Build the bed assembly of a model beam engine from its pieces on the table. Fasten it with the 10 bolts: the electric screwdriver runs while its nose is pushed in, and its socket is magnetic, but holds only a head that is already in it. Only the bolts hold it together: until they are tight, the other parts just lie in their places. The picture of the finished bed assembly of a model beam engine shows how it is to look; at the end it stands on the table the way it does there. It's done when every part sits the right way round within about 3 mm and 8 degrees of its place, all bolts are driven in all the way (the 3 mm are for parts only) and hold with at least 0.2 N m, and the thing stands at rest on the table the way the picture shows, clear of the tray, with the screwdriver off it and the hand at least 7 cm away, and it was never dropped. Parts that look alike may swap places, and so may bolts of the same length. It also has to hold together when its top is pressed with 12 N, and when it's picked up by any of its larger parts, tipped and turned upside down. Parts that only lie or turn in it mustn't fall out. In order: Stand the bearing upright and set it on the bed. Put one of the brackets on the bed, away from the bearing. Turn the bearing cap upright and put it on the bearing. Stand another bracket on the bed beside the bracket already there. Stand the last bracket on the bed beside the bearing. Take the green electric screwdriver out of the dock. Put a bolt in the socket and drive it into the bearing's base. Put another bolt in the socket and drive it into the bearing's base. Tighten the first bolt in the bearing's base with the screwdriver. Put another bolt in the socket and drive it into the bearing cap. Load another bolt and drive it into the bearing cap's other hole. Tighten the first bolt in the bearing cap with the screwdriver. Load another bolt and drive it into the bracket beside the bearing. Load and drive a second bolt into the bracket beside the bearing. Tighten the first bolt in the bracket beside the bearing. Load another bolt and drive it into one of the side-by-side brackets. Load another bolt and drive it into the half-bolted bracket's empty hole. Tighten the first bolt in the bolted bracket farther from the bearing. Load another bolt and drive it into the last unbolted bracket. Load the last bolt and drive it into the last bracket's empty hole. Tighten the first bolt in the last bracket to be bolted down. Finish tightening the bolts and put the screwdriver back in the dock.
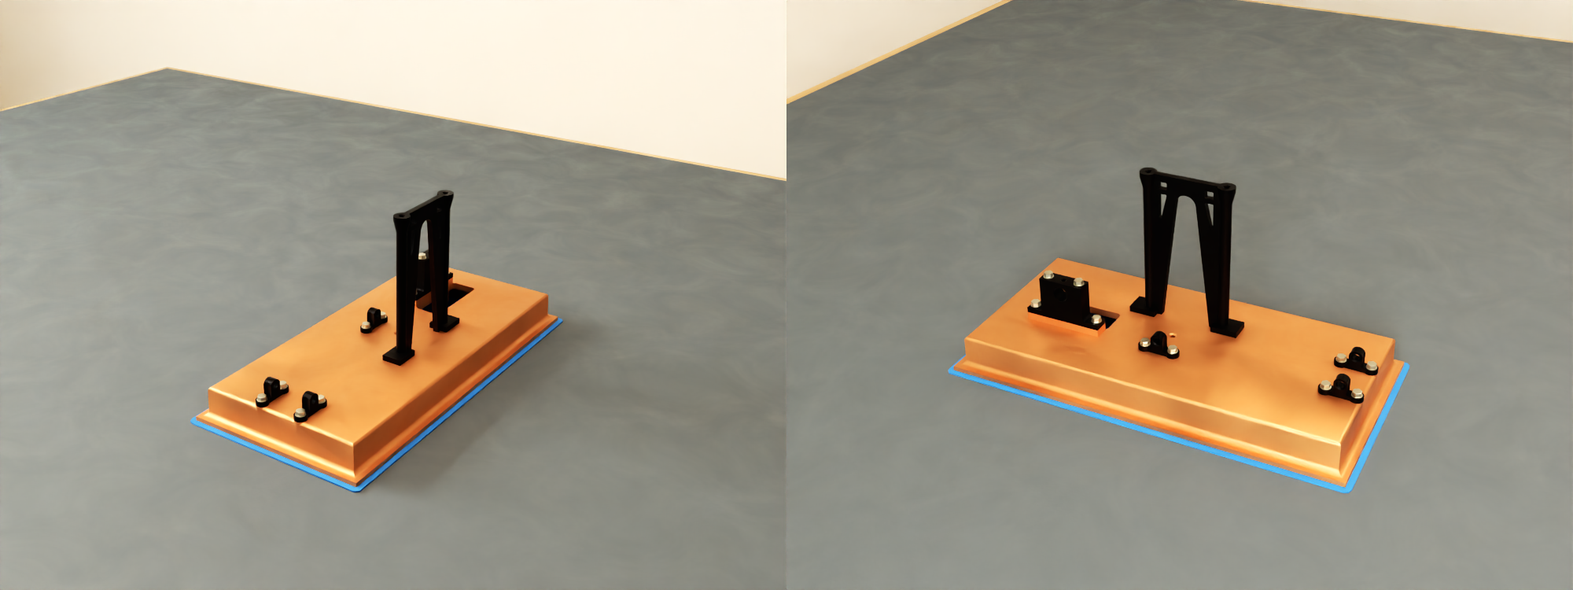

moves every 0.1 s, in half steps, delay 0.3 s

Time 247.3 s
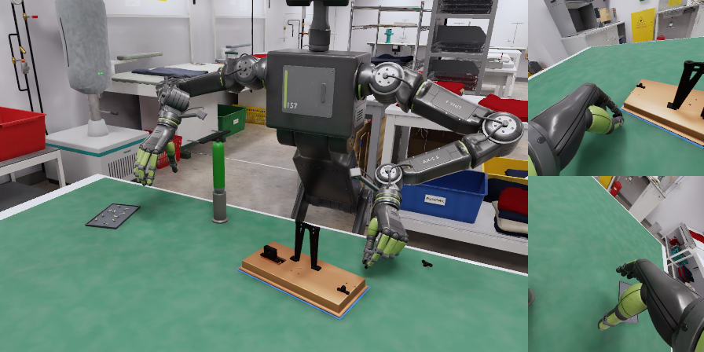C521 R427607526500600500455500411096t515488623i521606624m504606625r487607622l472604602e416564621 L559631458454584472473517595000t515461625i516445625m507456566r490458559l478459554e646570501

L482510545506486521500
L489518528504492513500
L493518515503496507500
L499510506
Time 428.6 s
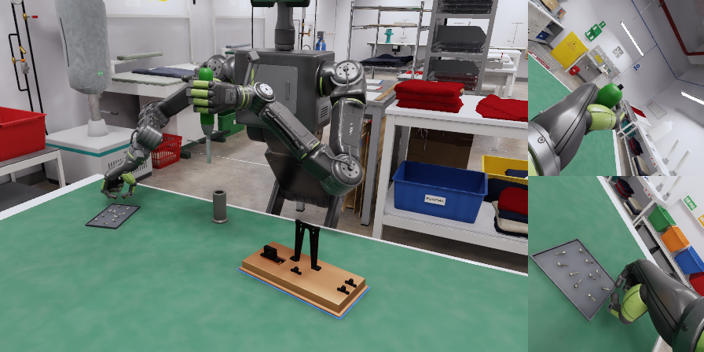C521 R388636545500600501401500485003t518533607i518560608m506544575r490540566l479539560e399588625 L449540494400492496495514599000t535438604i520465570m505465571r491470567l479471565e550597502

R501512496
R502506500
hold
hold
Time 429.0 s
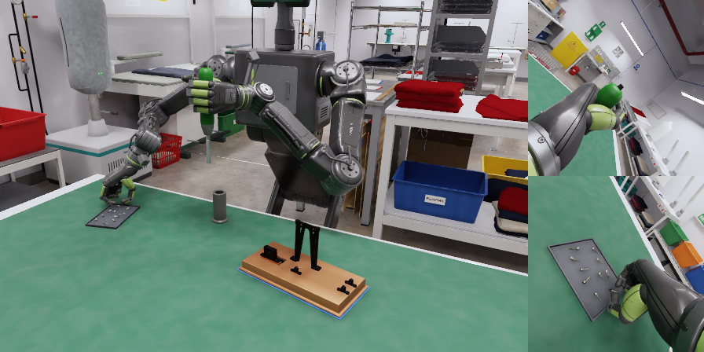C521 R387640543500600500405500469003t518533607i518560608m506544575r490540566l479539560e398587627 L449540494400492496495514599000t535438604i520465570m505465571r491470567l479471565e550597502

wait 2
R502498500
R502500500
R502502500
R502502500t499505500i500495500
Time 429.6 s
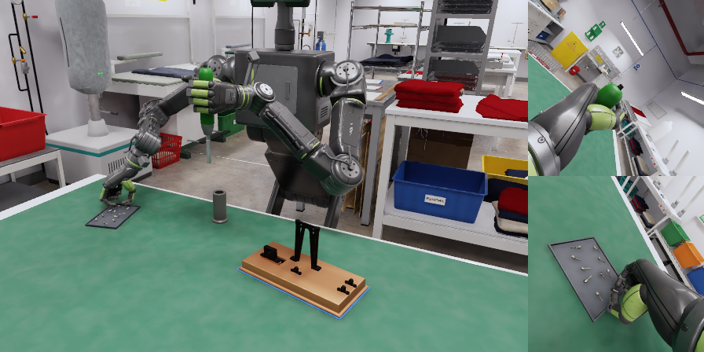C521 R387641543500600499405500469003t518533607i518560608m506544575r490540566l479539560e399587627 L449540494400492496495514599000t535438604i520465570m505465571r491470567l479471565e550597502

hold
Ri500495500
R502500502t500502500i501495500
R502502502i501495500
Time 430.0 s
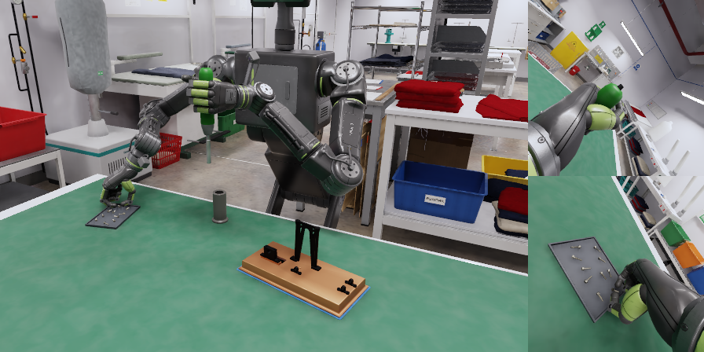C521 R387642542500600499405500469000t518537607i518557608m506544575r490540566l479539560e399587627 L450540494400492496495514599000t535438604i520465570m505465571r491470567l479471565e550597502

Rt500501500
Ri499500500
Rt500501499i500498499m500500499l500501499
Rt500502498m500500497r500500497l500500498
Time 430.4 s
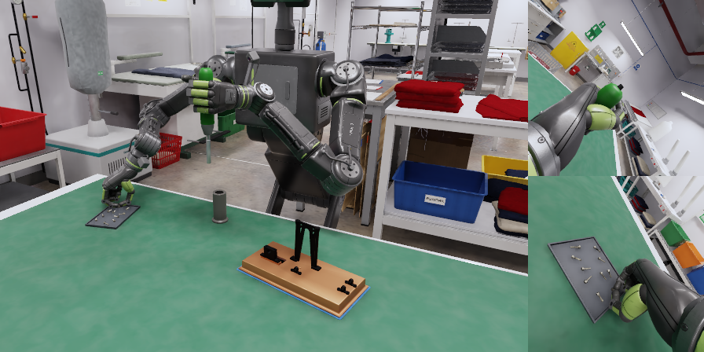C521 R387642542500600499405500469000t518539607i519553608m506544575r490540566l479539560e399587627 L449540494400492496495514599000t535438604i520465570m505465571r491470567l479471565e550597502

R504502503i501497498l501500497
Rm500500497r500500497l501500497
Ri500497499m500500497r500500497
R504502501m500500497l500500498
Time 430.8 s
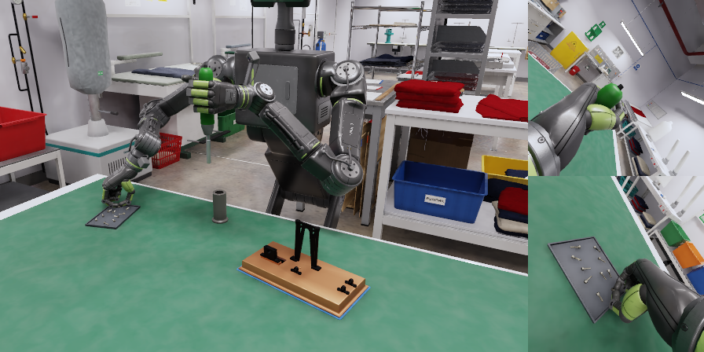C521 R387642542500600499405500469000t517539606i519552607m506544572r490540564l479539558e399587627 L449540494400492496495514599000t535438604i520465570m505465571r491470567l479471565e550597502

Rm500500497r500501498l500501498
Rm500500497r500501498
Le508478481
Rr500501499l500501499
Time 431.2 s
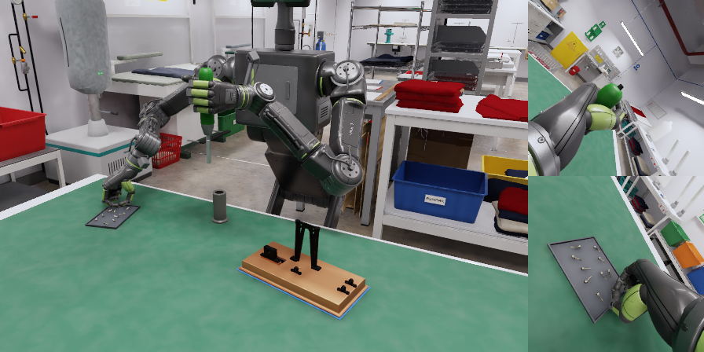C521 R387642542500600499405500469000t517539606i519552607m506544569r490540561l479539555e399587627 L450540494400492496495514599000t535438604i520465570m505465571r491470567l479471565e550597502

Rr500501499
hold
hold
hold
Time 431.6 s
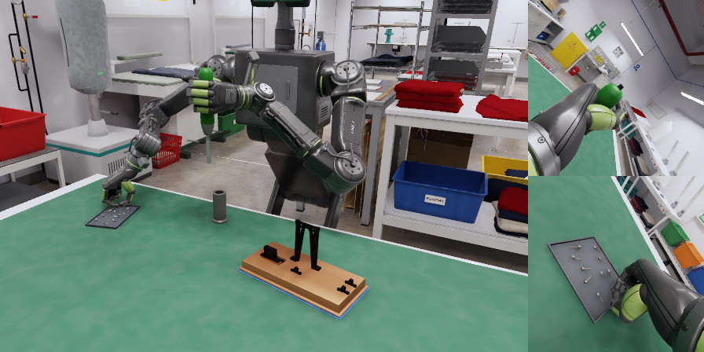C521 R387642542500600499405500469000t517538606i519552607m506544567r490541560l478541554e399587627 L450540494400492496495514599000t535438604i520465570m505465571r491470567l479471565e552594500

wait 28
Lm500490485
hold
hold
hold
hold
hold
hold
Rt501502500 Lm499490484
hold
hold
hold
hold
hold
hold
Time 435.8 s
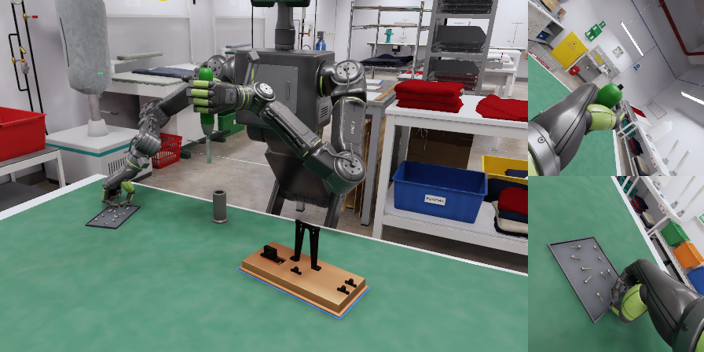C521 R387642542500600499405500469000t518538606i519552607m506544567r490541559l478541554e399587627 L450540494400492496495514599000t535438604i520465570m505465571r491470567l479471565e552594500

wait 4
Li501491487
hold
hold
Rt500503499
R506494501t500502499
R510476500500498498500i500498499
R517460495496496491500i500499499m500500501r500500501l501499501
R533456486489490482500t499501500m500500502r500500502
R544460482486486475500l501499502
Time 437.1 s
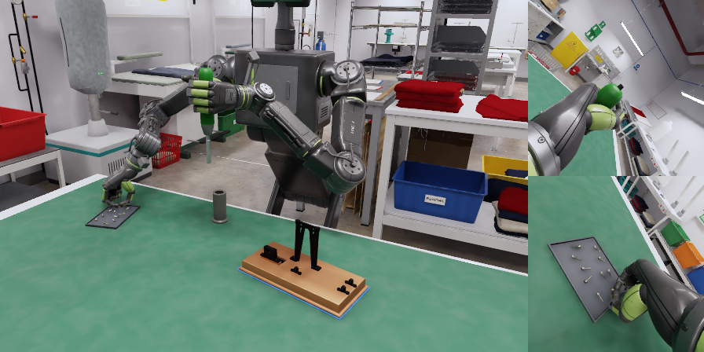C521 R388641542501600499405500469000t518539606i519552608m506544567r490541559l478541554e399587627 L449540494400492496495514599000t535438604i520465570m505465571r491470567l479471565e552594500

R546466480485486473500m500500502r500500502
R546472480483486470500m500500502 Li501491488
R546474480483486470500l500500501
R547472478483486472500
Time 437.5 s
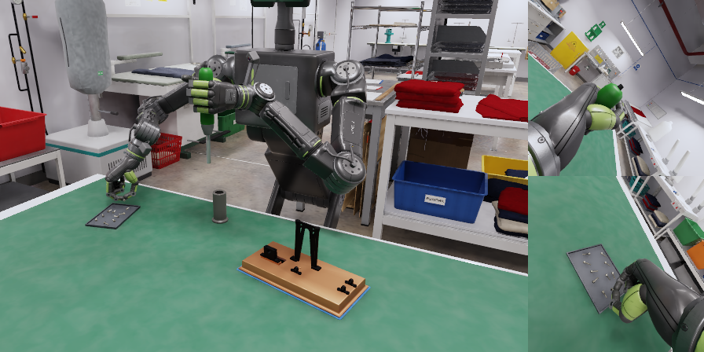C521 R395632539515598492409511461000t517539606i519552607m507544568r490541561l479540555e397583629 L450540494400492496495514599000t535438604i520465570m505465571r491470567l479471565e552594500

R545474478483486472500t501501500i500499500r500500501 Lm500491484
R545474478483486472500m500500501
R547476476483486472500
R547478476483486472500t500501499
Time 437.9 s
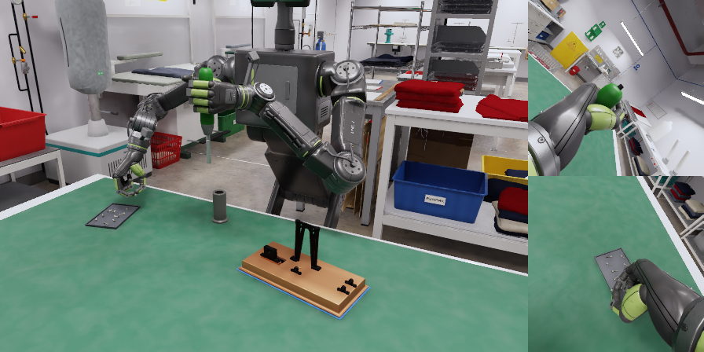C521 R405628534535592483416523451000t517539606i519552607m507544570r490541562l479540556e397582631 L449540494400492496495514599000t535438604i520465570m505465571r491470567l479471565e552594500

R545480476481486472500l500500501
R545482476481486472500
R545482474483488472500
R545482474483488472500
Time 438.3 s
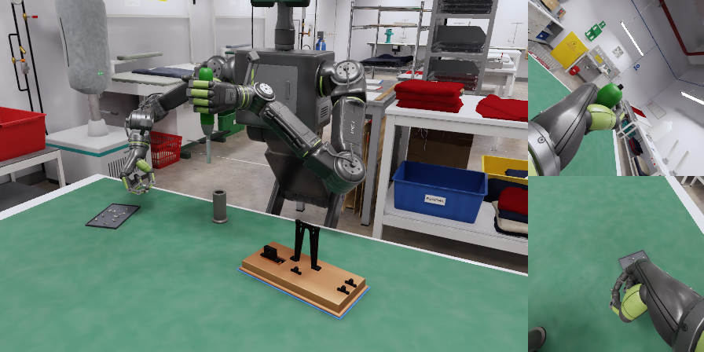C521 R416622528558578476429533437000t518539607i519552608m507543571r490541563l479540556e398583631 L450540494400492496495514599000t535438604i520465570m506465571r491470567l479471565e552594500

R547484474481486472500
R547486474480486474500 Li500491488
R547486474480486474500
R547486474480486474500
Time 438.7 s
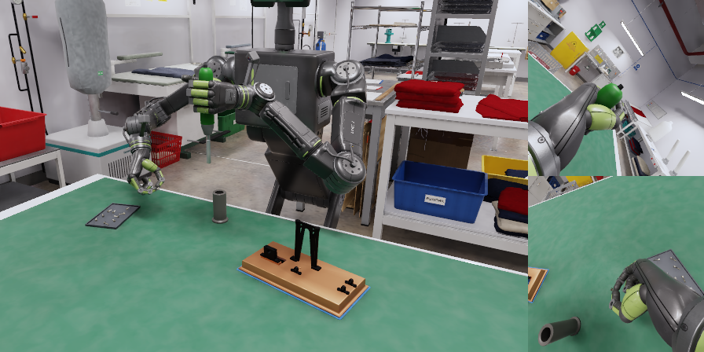C521 R426618522573563473442536427000t517539606i519552608m507543571r490541563l478540557e400587630 L449540494400492496495514599000t535438604i520465570m506465571r491470567l479471565e552594500

R546488472480486474500
R546488470480486474500 Lm499491484
R546488472480486474500
R548490472480484474500
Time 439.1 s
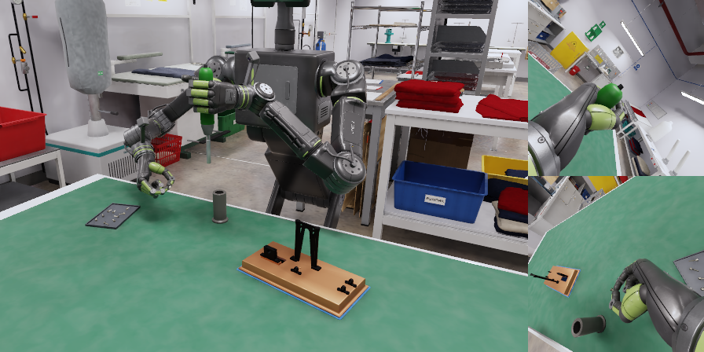C521 R437614515588540474460534415000t517539606i519552608m507543571r490541563l478540557e406597624 L449540494400492496495514599000t535438604i519465570m506465571r491470567l479471565e552594500

R546488470480484474500
R547488468480486476500
R547490468480486476500 Lm499491483
R547492468480486476500
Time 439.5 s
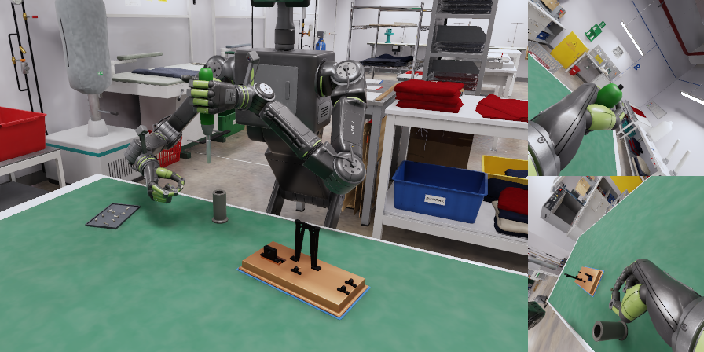C521 R446612509596520480475528407000t517539606i519552608m507543571r490541563l478540557e412604618 L449540494400492496495514599000t535438604i519465570m505465571r491470567l479471565e551594500

R549494468480486476500i500498499
R550494471482484476500
R546492472484486479500 Li501491488
R537494476485488481500
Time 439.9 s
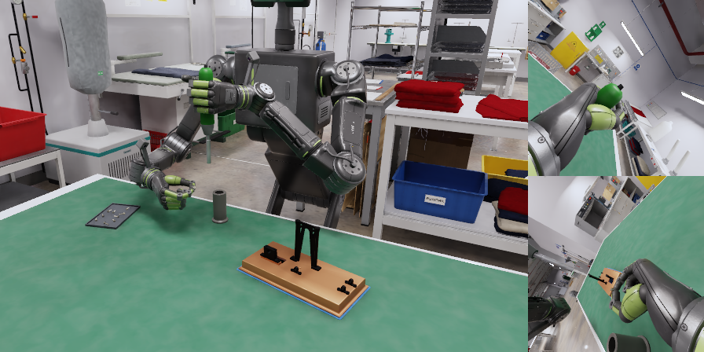C521 R457609501600496491492514401000t517539606i519552608m507543571r490541563l478540557e426614603 L450540494400492496495514599000t535438604i519465570m505465570r491470567l479471565e551594500

R528494483488492486500t500501500
R518496489493496493500
R509496498496498497500
hold
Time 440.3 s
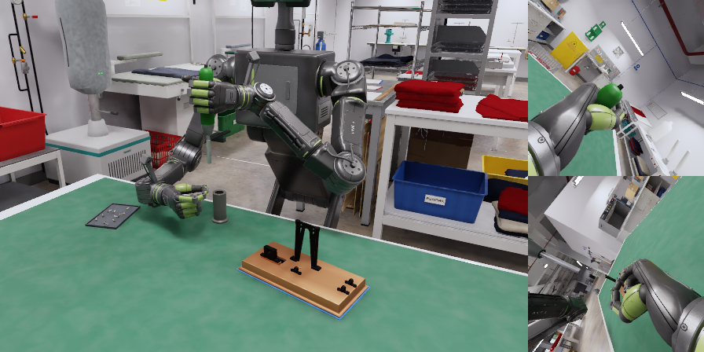C521 R466607496598480503503502400000t517539606i519552608m507543571r490541563l478540557e435616592 L450540494400492496495514599000t535438604i520465570m505465570r491470567l479471565e551594500

hold
Lm500490484
hold
hold
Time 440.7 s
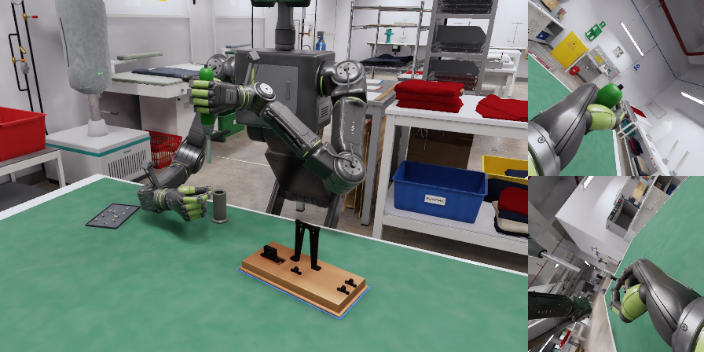C521 R468607495597478505505500400000t517539607i519552608m507543571r490541563l478540557e436616590 L450540494400492496495514599000t535438604i520465570m506465571r491470567l479471565e551594500

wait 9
Rt500501499
hold
hold
hold
Ri500499500 Lm499490484
Lr500489481
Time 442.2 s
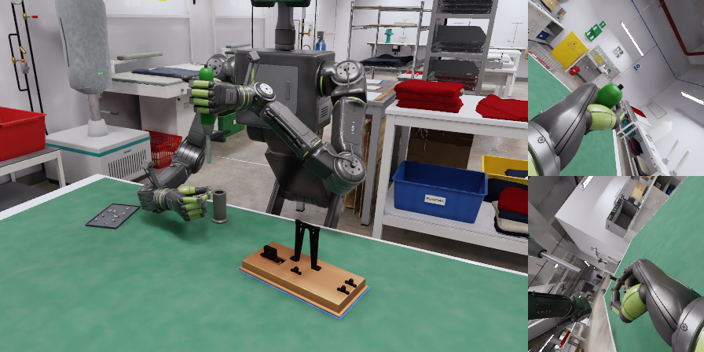C521 R468607495597478505505500400000t517539606i519552608m507543571r490541563l478540557e436616590 L450540494400492496495514599000t535438604i520465570m506465571r491470567l479471565e551594500

hold
Ri500499499
hold
hold
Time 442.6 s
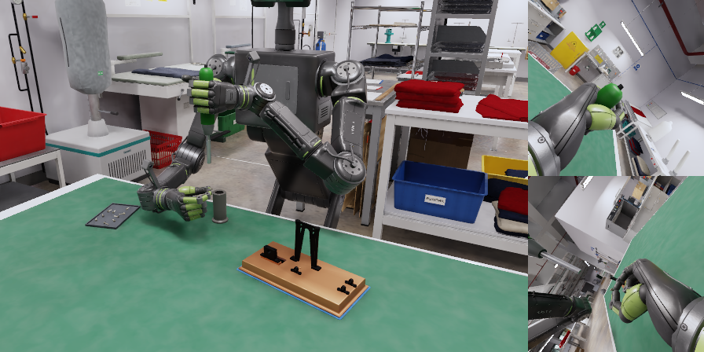C521 R468607495597478505505500400000t517539606i519552608m507543571r490541563l478540557e436616590 L450540494400492496495514599000t535438604i520465570m505465571r491470567l479471565e551594500

hold
R500498502498506500500 L504508503r499489481
R500498502496518497500 L503522505
R501498504496522497500 L503536505
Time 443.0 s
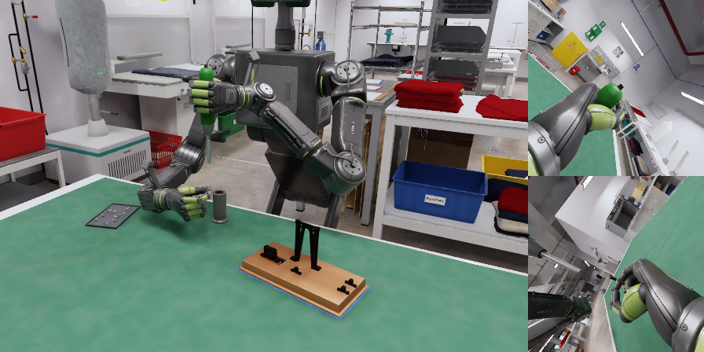C521 R468607495597478505505500400000t517539606i519552608m507543571r490541563l478540557e436616590 L450540494400492496495514599000t535438604i520465570m505465571r491470567l479471565e551594500

R503498505494522497500 L503546505
R502498502494522497500e515512531 L504544503
R502498502496522497500e502508531 L502534502
R501498504498514500500 L501524504
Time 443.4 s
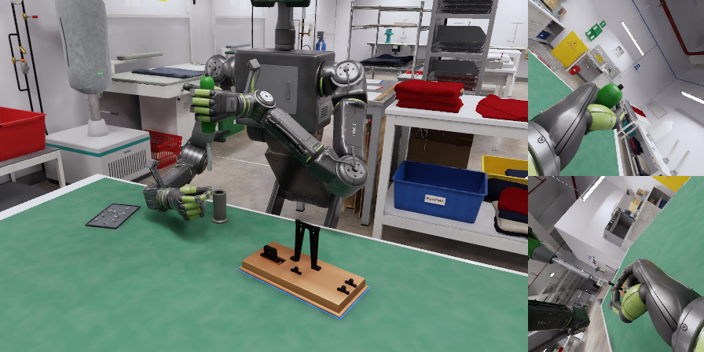C521 R467607494597477493492497400000t517539606i519552608m507543571r490541563l478540557e439618595 L450546494400492496495514599000t535438604i520465570m505465571r491470567l479471565e554597502

R501498504498506500500 L501514504
L502506502
R502498500
hold
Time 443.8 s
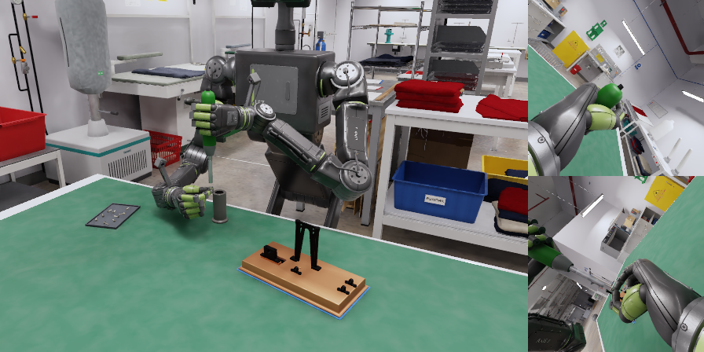C521 R467607494595475481479495402000t517539606i519552608m507543571r490541563l478540557e441620601 L450554495400492496495514599000t535438604i520465570m505465571r491470567l479471565e558602506

hold
Ri500498499
Rt500504499i501496498m500500499r500500499l500500499
Rt500504498i501496497m500500497r500500497l500500498
Li501490488
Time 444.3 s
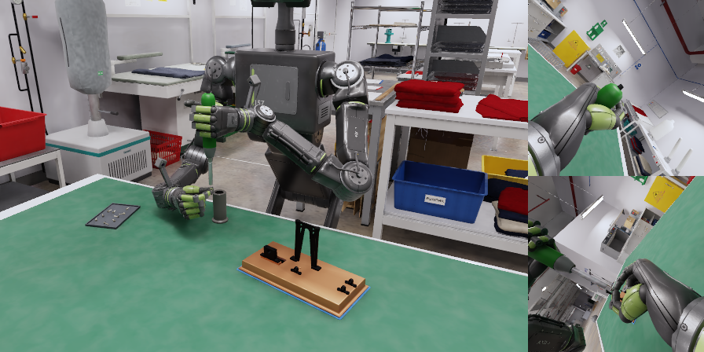C521 R467607494595475481479495402000t517539606i519552608m507543571r490541563l478540557e442620601 L450554495400492496495514599000t535438604i520465570m505465571r491470567l479471565e558602507

Ri501495497m500500497r500500497l501501498
Rm500500497r500500497l501501498
Rm500500497l501501498
Rr499501498l500500498
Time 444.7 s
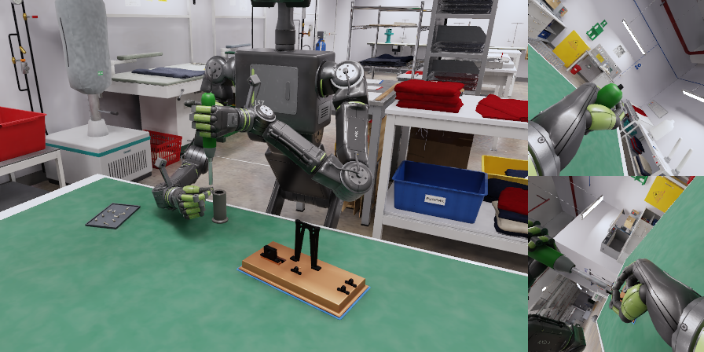C521 R467607494595475481479495402000t517539606i519552608m507543568r490541560l478540555e442620601 L450554495400492496495514599000t535438604i520465570m505465571r491470567l479471565e558602507

Rm500501498l500500498
Rr499501499l500501498
Rr500501499
hold
hold
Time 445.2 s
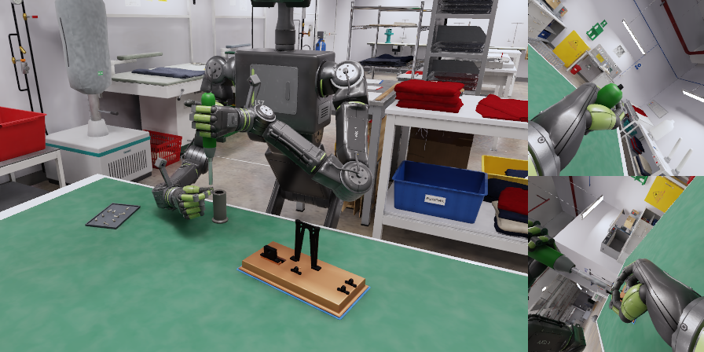C521 R467607494595475481479495402000t517539606i520552608m507545564r490542557l478542551e442620601 L450554495400492496495514599000t535438604i520465570m505465571r491470567l479471565e558602507

Lr499489481
hold
Rt501504499
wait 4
Lm500490484
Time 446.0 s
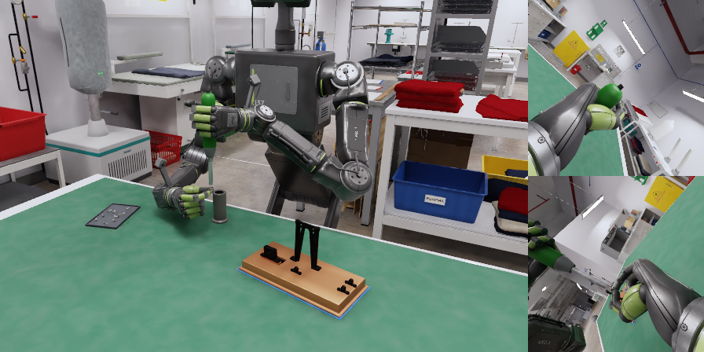C521 R467607494595475481479495402000t518539607i520552608m507545564r490543557l478542551e442620601 L450554495400492496495514599000t535438604i520465570m505465571r491470567l479471565e558602507

hold
hold
hold
hold
hold
Li500491488
hold
Lm499490484
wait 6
R502494500500494502500 Li501491488
R500492500499486504500
R500488500501488504500
R502484502502494502500
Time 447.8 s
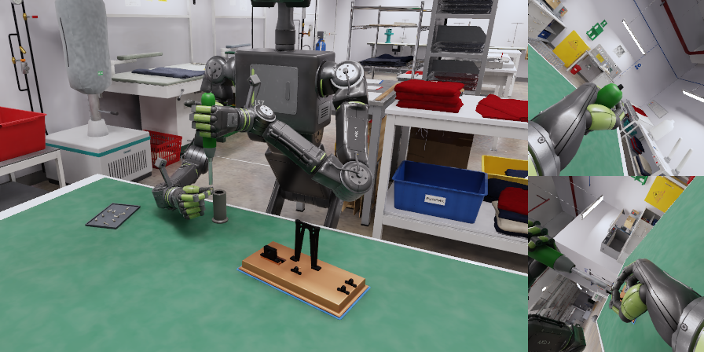C521 R468607494595475483481495402000t518539607i520552608m507545564r490543557l478542551e441620600 L450554495400492496495514599000t535438604i519465570m505465571r491470567l479471565e558602507

R502486502
R502490500
R502492500
hold
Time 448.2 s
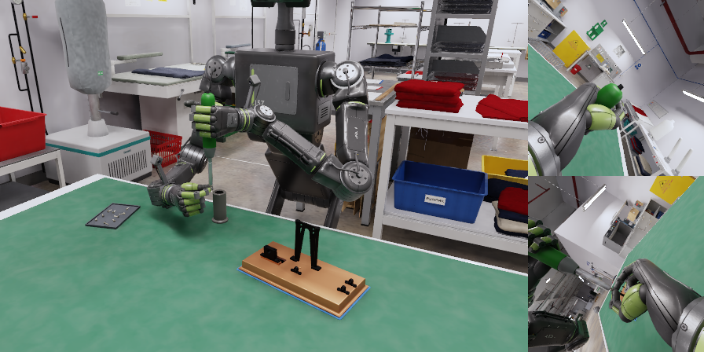C521 R468605494597477488487495401000t518539607i520552608m507545564r490543557l478542551e438619598 L450554495400492496495514599000t535438604i520465570m505465571r491470567l479471565e558602507

R502496500 L500496502500500498500
hold
hold
R502498502
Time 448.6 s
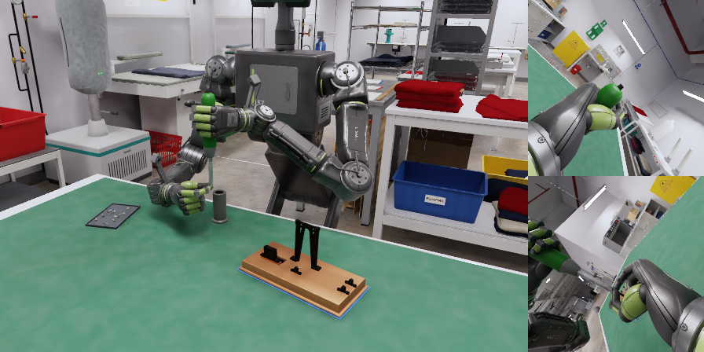C521 R468604494597477488487495401000t518539607i520552608m507545564r490543557l478542551e437619598 L450554495400493496495514599000t535438604i520465570m505465571r491470567l479471565e558602506

R502502502
R500506502
R500508502
R502508500 L502496502
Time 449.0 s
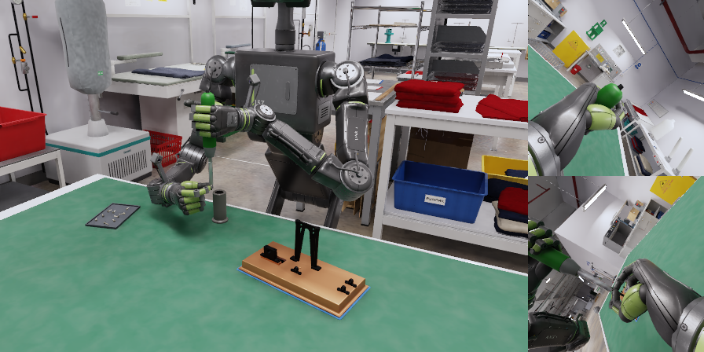C521 R468604494597477488487495401000t518539607i520552608m507545564r490543557l478542551e437619598 L450554495400493496495514599000t535438604i520465570m505465571r491470567l479471565e558602506

R502504500
hold
hold
hold
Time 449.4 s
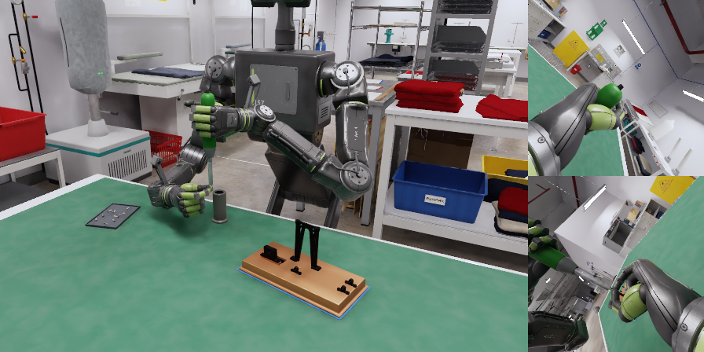C521 R468606494597477488487495401000t518539607i520552608m507545564r490543557l478542551e438619598 L450554495400492496495514599000t535438604i520465570m505465571r491470567l479471565e558602507

hold
hold
hold
hold
hold
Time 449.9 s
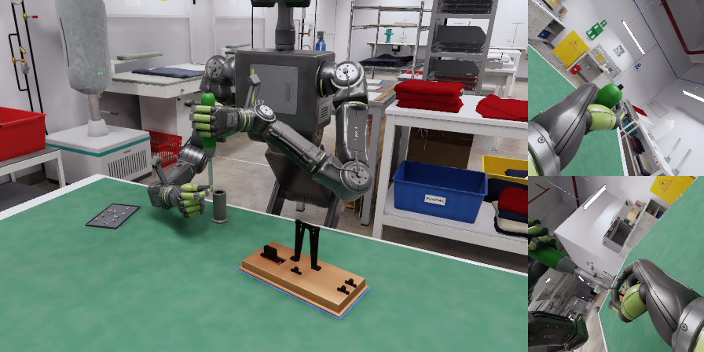C521 R468606494597477488487495401000t518539607i520552608m507545564r490543557l478542551e438619598 L450554495400492496495514599000t535438604i520465570m505465571r491470567l479471565e558602507

Lm500490485
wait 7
Lm499490484
hold
hold
hold
hold
hold
Rt499504498
hold
hold
Ri501495496
hold
hold
hold
hold
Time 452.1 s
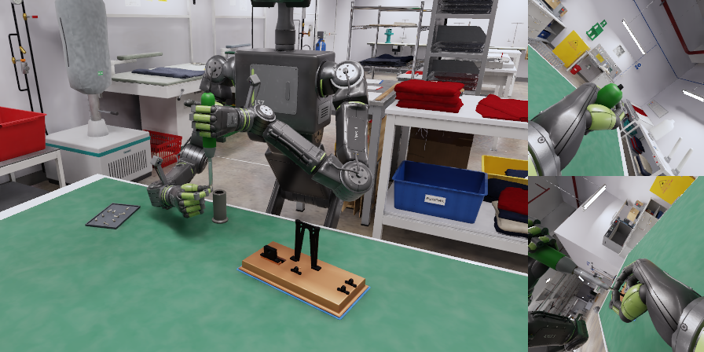C521 R468606494597477488487495401000t517539607i520552608m507545564r490543557l478542551e438619598 L450554495400492496495514599000t535438604i520465570m505465571r491470567l479471565e558602507

Rt501504498
hold
hold
hold
